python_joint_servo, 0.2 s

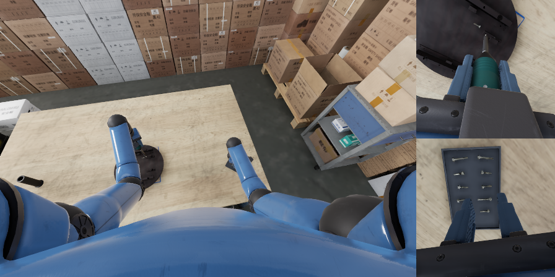R joints -11 10 66 -11 -85 -54, 445 -187 66, -11 -22 -97, -92 39 2, 34. L joints 22 19 78 0 -97 9, 518 392 194, 0 0 -100, 50 -86 0, 36. Torso joints 844. Base. Camera 97 -1 993, 50 -1 -87, -2 -100 0
right.servo_j([-0.196, 0.168, 1.156, -0.194, -1.477, -0.938])
right.gripper.move(0.034)
left.servo_j([0.379, 0.330, 1.360, -0.002, -1.697, 0.149])
left.gripper.move(0.036)
torso.move(0.844)
base.move(0.000, 0.000, 0.000)

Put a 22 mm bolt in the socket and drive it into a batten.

right.servo_j([-0.137, 0.094, 1.249, -0.179, -1.391, -1.344])
left.servo_j([0.379, 0.330, 1.364, -0.001, -1.700, 0.149])
left.gripper.move(0.027)
